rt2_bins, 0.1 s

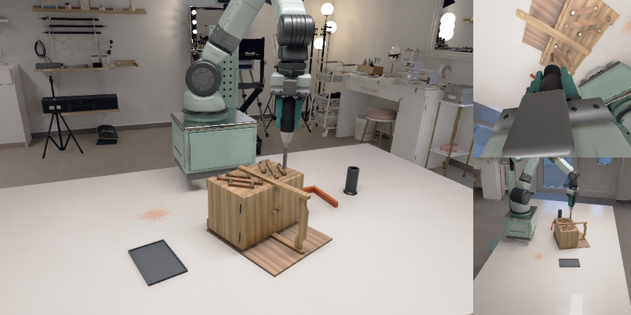R 383 77 311, 0 -1 -100, -54 -84 0, 35. Camera 1160 -374 549, -87 35 -35, 37 93 2

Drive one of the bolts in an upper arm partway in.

0 126 128 127 128 128 128 255
